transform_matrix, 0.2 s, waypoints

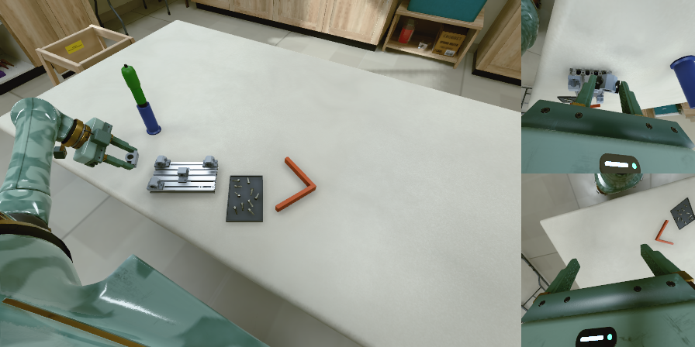R 369 -182 468, 1 0 -100, 0 100 0, 110. L 357 587 68, 43 -39 -81, 84 51 19, 42. Base. Camera 132 38 603, 53 31 -79, 50 -87 0
right matrix: -1.000 -0.003 0.008 0.369 -0.003 1.000 0.002 -0.182 -0.008 0.002 -1.000 0.468; gripper: 0.110
left matrix: -0.341 0.836 0.429 0.357 0.764 0.513 -0.392 0.587 -0.548 0.194 -0.814 0.068; gripper: 0.042
base: 0.000 0.000 0.000

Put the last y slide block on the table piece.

right matrix: -1.000 -0.003 0.008 0.369 -0.003 1.000 0.003 -0.183 -0.008 0.003 -1.000 0.467
left matrix: -0.193 0.897 0.397 0.363 0.899 0.324 -0.295 0.554 -0.393 0.300 -0.869 0.081; gripper: 0.031
